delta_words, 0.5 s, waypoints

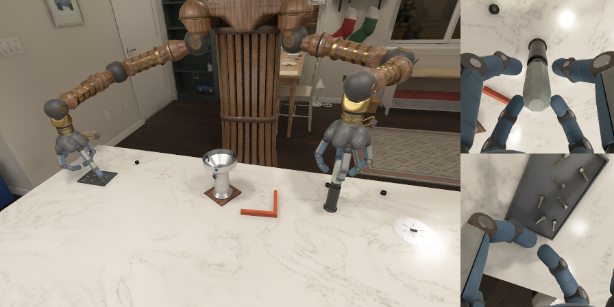R -706 614 914, 0 100 0, -54 0 -84, 9, tips 0 -14 163, 144 0 160, 0 14 163, -146 0 158. L 343 496 665, -1 100 0, 95 1 -30, 61, tips 0 40 179, 40 0 179, 0 -40 179, -40 0 179. Base. Camera 1434, -2 53 85, 100 5 0

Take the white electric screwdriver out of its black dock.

R right 0 close 1t500500500i503500497m500500500r500500499 L right 0 tipaway 0 close 21t500488500i488500500m500512500r512500500 B500500500
